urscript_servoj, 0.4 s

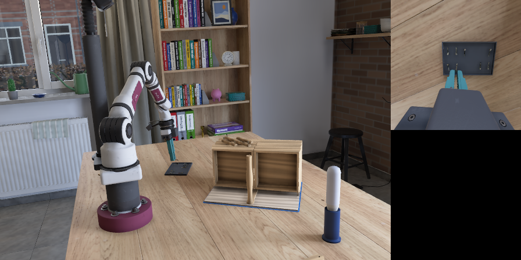R joints -63 53 79 -23 56 84, 242 426 44, 10 -4 -99, -50 -87 -1, 6. Camera -18 -1036 523, 24 94 -23, 96 -26 -6
servoj([-1.1066, 0.9193, 1.3741, -0.4011, 0.9832, 1.4576])
rq_move(236)

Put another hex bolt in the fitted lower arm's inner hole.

servoj([-0.9695, 0.7463, 1.3685, -0.2750, 1.1788, 1.2810])
rq_move(255)
